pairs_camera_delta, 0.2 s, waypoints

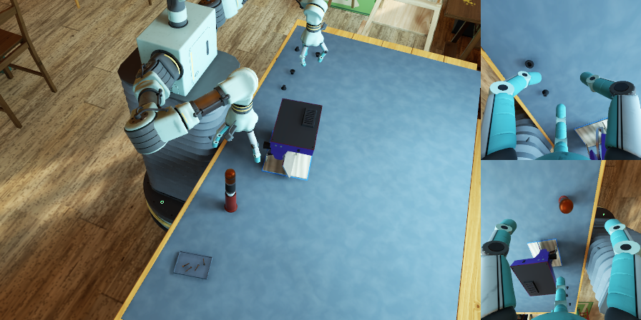R 3 -57 1261, -1 62 79, -59 -64 49, 142, tips 0 -82 147, 71 41 147, -71 41 147. L 307 -449 1792, 4 63 78, 98 13 -15, 70, tips 0 43 147, 37 -22 146, -37 -22 146. Base. Camera 2034, 1 -61 -79

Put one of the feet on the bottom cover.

R: position x=+0 y=+0 z=+0 rotation rx=+0.0 ry=+0.0 rz=+0.0 | L: position x=+18 y=-31 z=+54 rotation rx=+0.3 ry=-0.9 rz=+0.1 grip=-7 thumb thumb_x=+0 thumb_y=-3 thumb_z=+0 index index_x=-3 index_y=+2 index_z=+0 middle middle_x=+3 middle_y=+1 middle_z=+0 | base forward=+0 left=+0 turn_left=+0.0
